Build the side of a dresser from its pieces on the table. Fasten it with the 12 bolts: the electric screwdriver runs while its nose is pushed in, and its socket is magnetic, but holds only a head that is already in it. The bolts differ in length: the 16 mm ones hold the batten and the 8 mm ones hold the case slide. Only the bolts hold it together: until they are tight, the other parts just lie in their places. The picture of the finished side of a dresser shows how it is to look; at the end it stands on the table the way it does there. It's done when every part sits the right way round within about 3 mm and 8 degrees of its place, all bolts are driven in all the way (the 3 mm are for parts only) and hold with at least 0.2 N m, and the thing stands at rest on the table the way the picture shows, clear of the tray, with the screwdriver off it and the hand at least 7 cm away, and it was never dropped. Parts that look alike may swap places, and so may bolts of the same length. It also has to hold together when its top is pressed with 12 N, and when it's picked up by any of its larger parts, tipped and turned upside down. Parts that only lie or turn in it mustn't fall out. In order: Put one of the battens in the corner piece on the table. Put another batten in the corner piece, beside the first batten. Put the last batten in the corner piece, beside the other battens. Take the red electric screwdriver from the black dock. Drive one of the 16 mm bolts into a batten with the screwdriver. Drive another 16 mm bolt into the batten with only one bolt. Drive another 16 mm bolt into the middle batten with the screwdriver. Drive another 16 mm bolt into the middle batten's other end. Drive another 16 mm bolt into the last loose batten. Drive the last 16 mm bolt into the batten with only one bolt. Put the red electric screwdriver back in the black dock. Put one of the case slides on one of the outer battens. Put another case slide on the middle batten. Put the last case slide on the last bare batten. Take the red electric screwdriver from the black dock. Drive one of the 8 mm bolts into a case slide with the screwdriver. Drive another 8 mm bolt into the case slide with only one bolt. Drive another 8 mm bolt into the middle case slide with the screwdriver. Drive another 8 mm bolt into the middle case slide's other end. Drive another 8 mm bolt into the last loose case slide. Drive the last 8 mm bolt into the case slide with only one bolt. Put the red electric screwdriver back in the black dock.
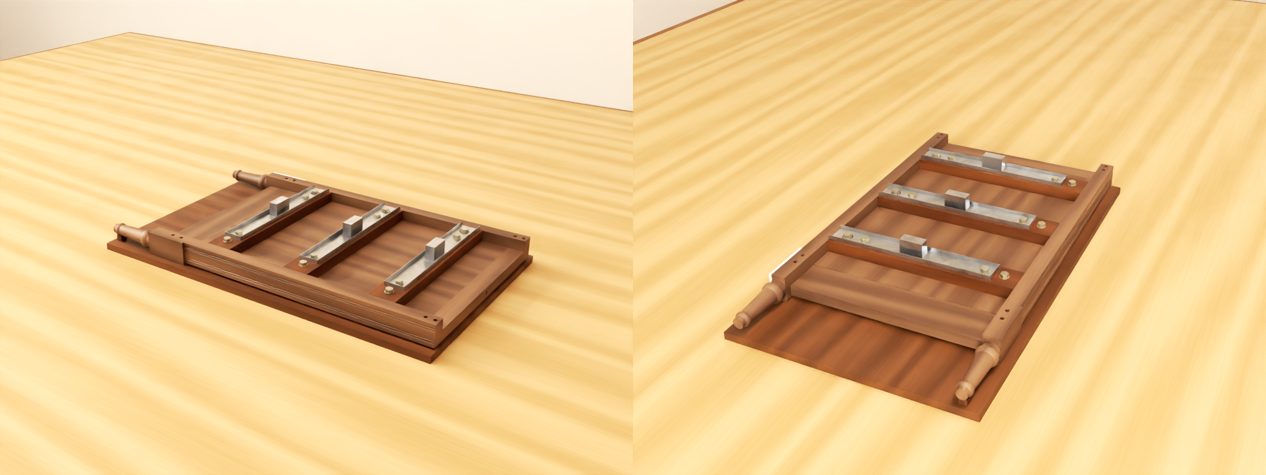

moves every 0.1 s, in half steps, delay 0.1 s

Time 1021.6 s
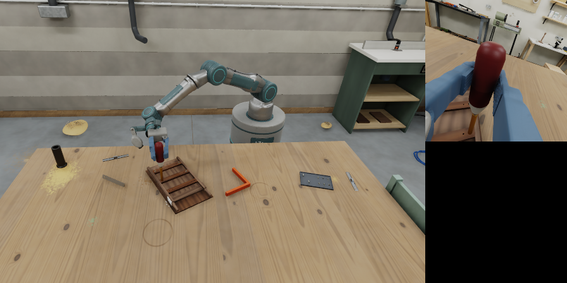C534 R445680473521525405402500479032e504626585

R510506480518500502500
R509508479518500502500
R509508479518502504500
R507508479516502502500
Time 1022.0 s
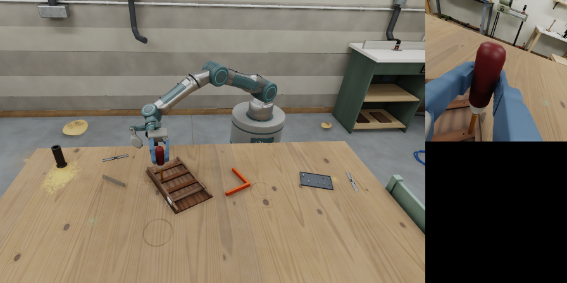C534 R446681469521537409402500478032e506627582

R508506481514502503500
R507506485512500501500
R507504487512500503500
R505502489508502500500
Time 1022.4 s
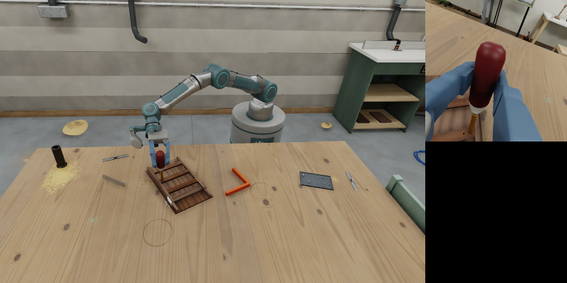C534 R447683465519549415402500478032e507629578

R504496493506502501500
R505488495504502501500
R505480495504500501500
R504480499
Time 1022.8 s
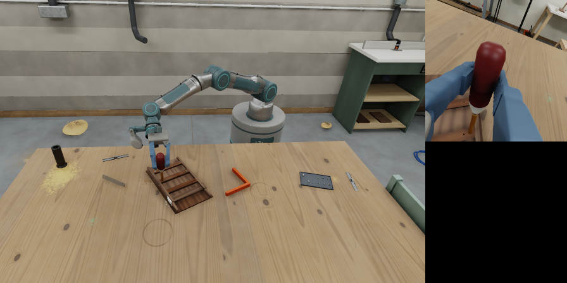C534 R448683463518552417402500479032e508630577

hold
hold
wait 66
R504488501502500500500
R504478501504500501500
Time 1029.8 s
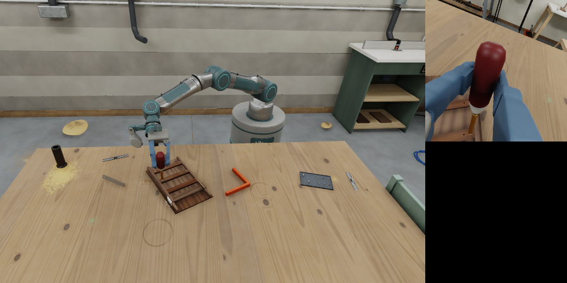C534 R448682462518553417402500479032e508630576

R515474499505498503500
R529476500505494505500
R551486499506484510500
R570496500509472514500
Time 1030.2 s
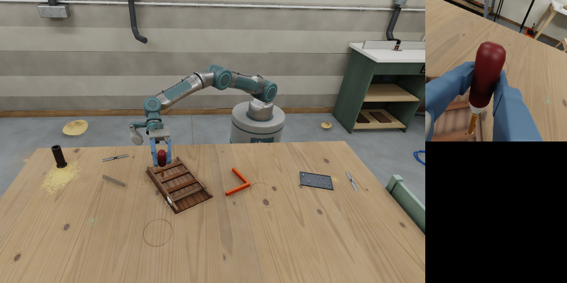C534 R452678462519556420403498476032e511626576

R589502500513462520500
R604504506516458522500
R611504515515454521500
R612506522514454521500
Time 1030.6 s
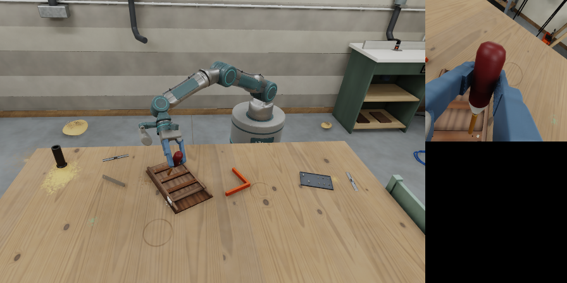C534 R468679461529565430412489453032e516622573

R610512528513454520500
R609516534513452519500
R605516541513452519500
R604516547513452519500
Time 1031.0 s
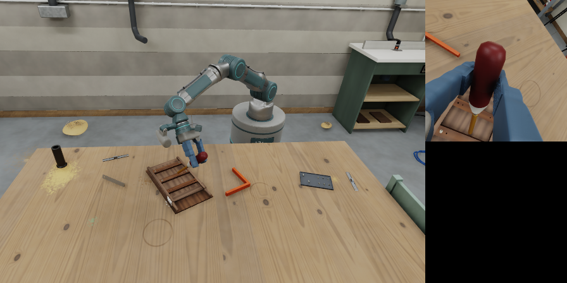C534 R490682466538576448435482426032e526613572

R603514550512452518500
R602514553513452518500
R598514559513450515500
R596514566514448516500
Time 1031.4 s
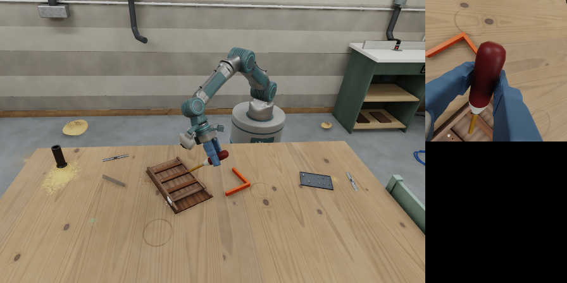C534 R515687477542586471471482406032e539602572

R593514571512446515500
R590514575512446516500
R583512578514446514500
R576512578514444514500
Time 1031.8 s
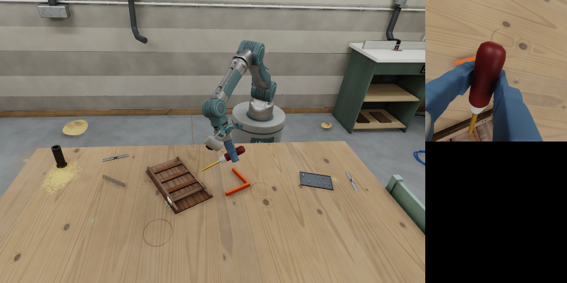C534 R534691492538592494510489401032e550595575

R569510577515444513500
R564506575514444511500
R555502572515444512500
R549498569514444512500
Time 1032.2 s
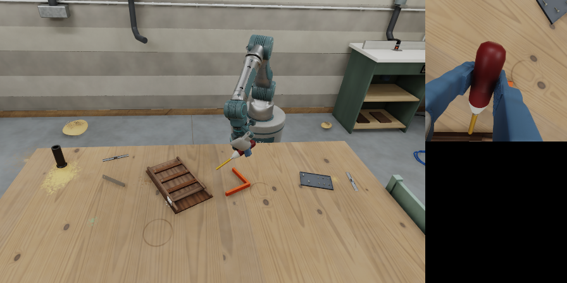C534 R548694507527595516549500413032e560590577

R544496565517444511500
R540492561518444510500
R535488554516444509500
R531486552517444510500
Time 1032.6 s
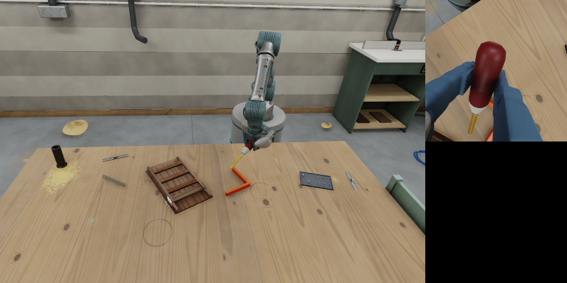C534 R555694519512594533576512437032e567587579

R529484546519446510500
R526482541521446509500
R525480533521446509500
R523478525521448509500
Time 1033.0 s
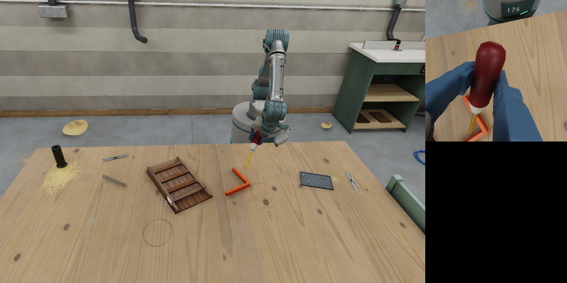C534 R561691528490589545594524474032e575585581

R524476518522448510500
R523474510523448510500
R526474503524448511500
R528474496524450511500
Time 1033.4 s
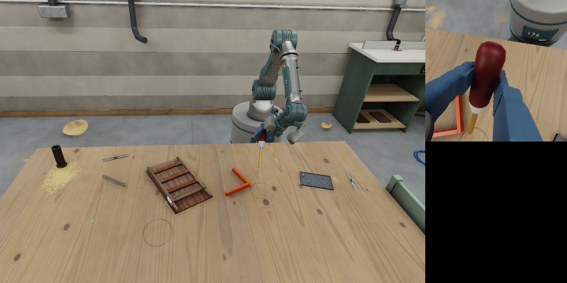C534 R566687532465579550594531516032e584585580

R531476489525450513500
R533476484525450513500
R537476479526450515500
R544476473526452515500
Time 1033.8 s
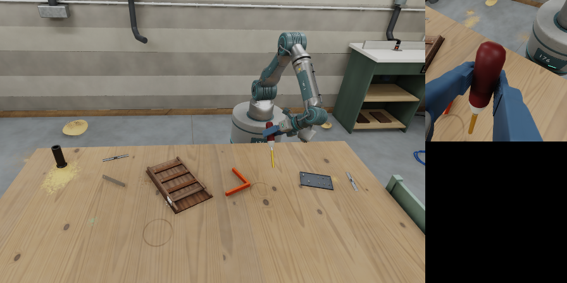C534 R573682529438565544574532559032e596588578

R550478470527452518500
R556480467527454519500
R562482462529454519500
R566486458530454522500
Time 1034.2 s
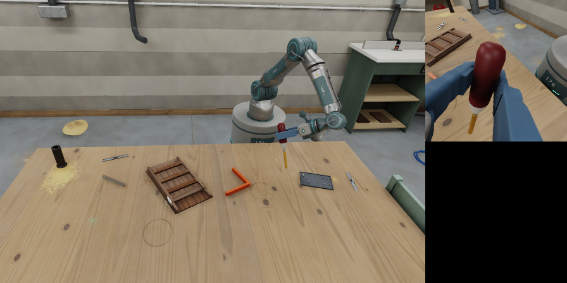C534 R584678522417548530545524586032e609594575

R570490456528456524500
R576494458527456526500
R570498463526460524500
R561502468521466522500
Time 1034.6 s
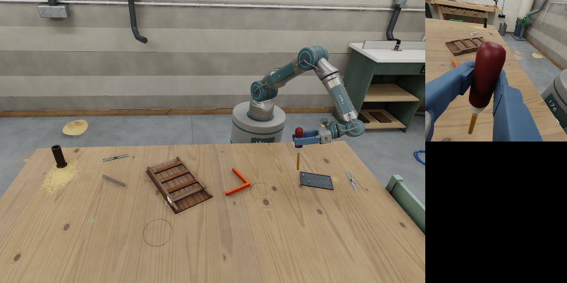C534 R600677513404528509511509599032e623604572

R546510477514476517500
R532520489508486510500
R516518498
hold
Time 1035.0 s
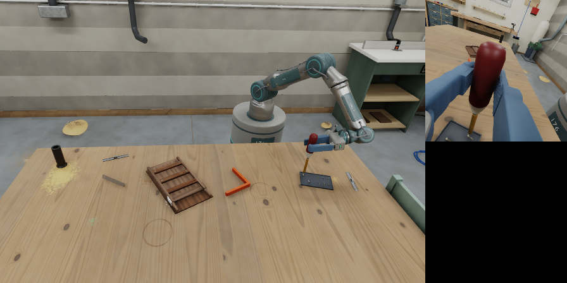C534 R609680508402517496496500600032e629610571

hold
hold
hold
hold
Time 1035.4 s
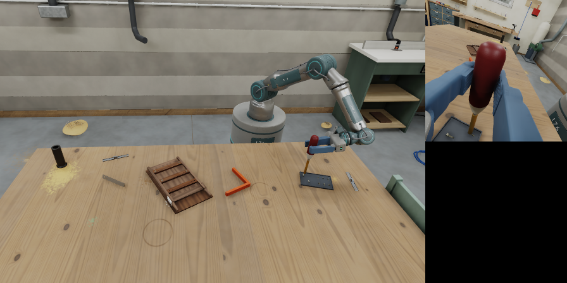C534 R610681509402517496496500600032e629610571

hold
hold
hold
hold
R498498502498500500500
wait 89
R496500500
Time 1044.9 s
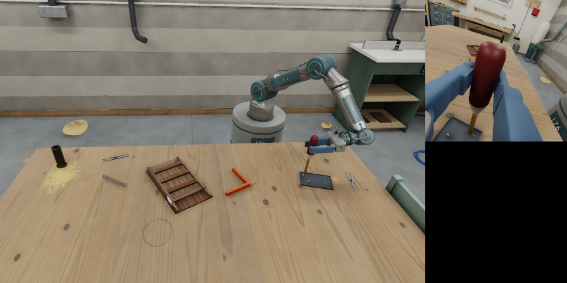C534 R610681509402517496496500600032e629610571

R494504498
R494508498500500502500
R496508498
R498508500
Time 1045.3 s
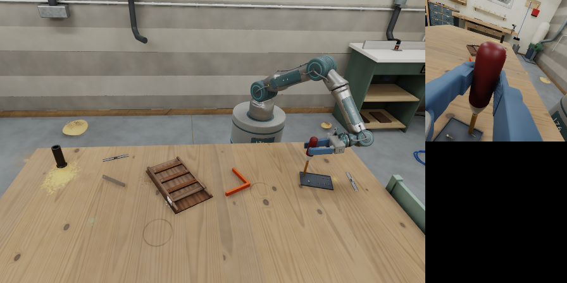C534 R609683508401516496496500600032e630612569

R498504502
hold
R498498502500498498500
R498498506500492498500
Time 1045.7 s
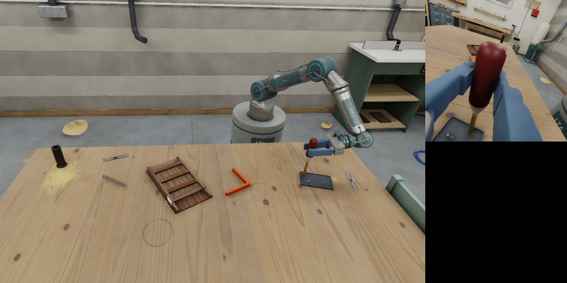C534 R609684508401516496496500600032e630612569

R499498512500482500500
R501498516500484500500
R502498518
hold
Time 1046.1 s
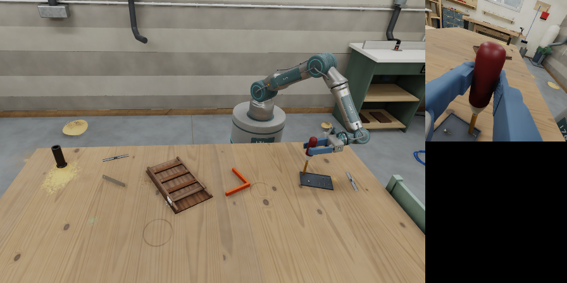C534 R609684510402516486486501599032e630608573

R497498506
R498498502
R498496500
R498494498
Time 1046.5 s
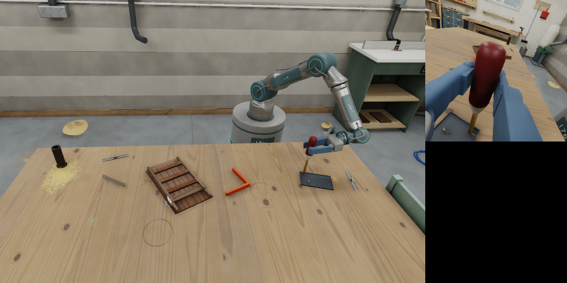C534 R609684511402516487487501599032e630608573

R496490499
R498486502
R498482502
R495484495504498497500
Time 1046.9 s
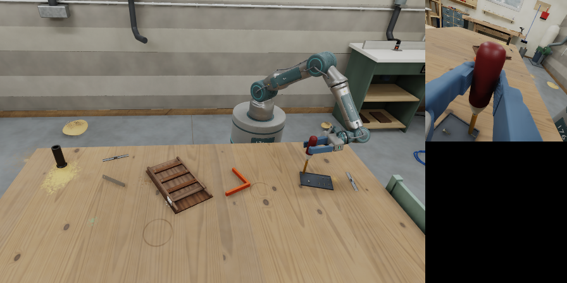C534 R609682510402516487487500599032e630607574

R490490487511500493500
R483494475518500490500
R479498464522500487500
R475502455530500481500
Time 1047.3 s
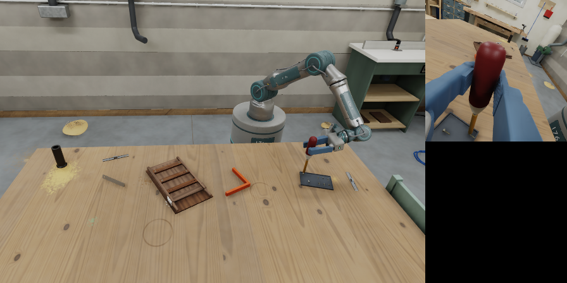C534 R607681505404524489486489598032e626606572

R471508448537498476500
R464514444540494473500
R462524442541490470500
R465532444539486467500
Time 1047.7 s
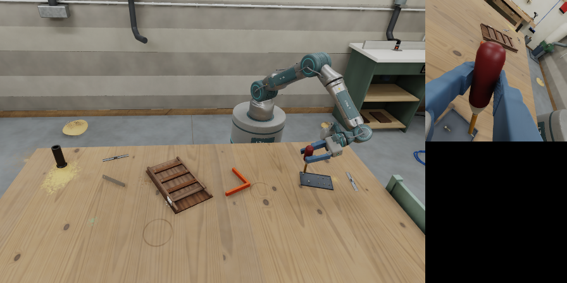C534 R601684495409541496481467592032e621606568

R470538446537484465500
R476540449534480465500
R481544451531476464500
R489548455529472464500
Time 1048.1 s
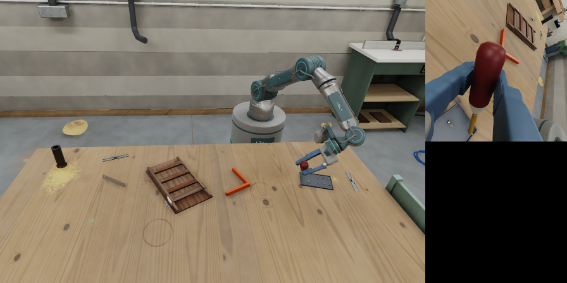C534 R596693483423563500459450577032e613609562

R498550460525470461500
R507546461521466461500
R513540464516464463500
R522534469511462467500
